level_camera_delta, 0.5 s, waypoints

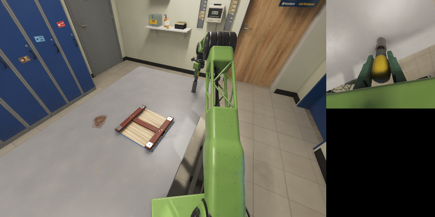R 302 580 1083, -3 100 2, 67 1 74, 34. Base. Head -5 42. Camera 748, 0 67 74, 100 0 0

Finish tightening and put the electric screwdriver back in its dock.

R501515501500500500488 E501500
